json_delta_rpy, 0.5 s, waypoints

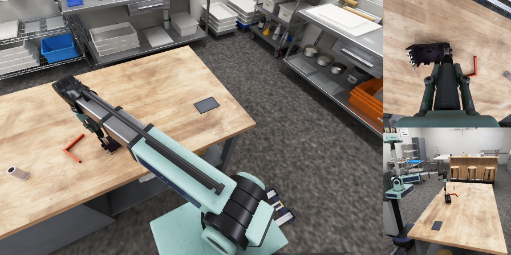R 639 322 233, -2 2 -100, -36 93 3, 29. Base. Camera 20 138 899, 52 -25 -82, -44 -90 0

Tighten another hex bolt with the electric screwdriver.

{"arm": {"position": {"x": 0.8, "y": 0.6, "z": 45.9}, "rotation": {"roll": -1.1, "pitch": -0.7, "yaw": 0.0}, "grip": 0.00}, "base": {"forward": 0.0, "left": -0.3, "turn_left": 0.0}}
